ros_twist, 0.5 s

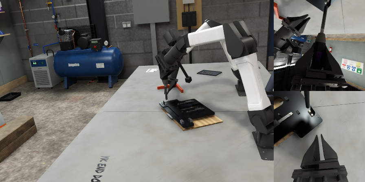R 476 -124 57, 27 52 -81, 95 -3 30, 11. L 466 -32 174, 61 -49 -62, 63 78 -1, 30. Camera 276 1222 540, 25 -91 -32, -97 -23 -10

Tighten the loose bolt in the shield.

right_twist: {linear: {x: 0.000, y: 0.000, z: 0.000}, angular: {x: 0.00, y: 0.00, z: 0.00}}
right_gripper: {position: 0.011}
left_twist: {linear: {x: 0.005, y: -0.004, z: -0.010}, angular: {x: -0.02, y: -0.03, z: 0.00}}
left_gripper: {position: 0.019}
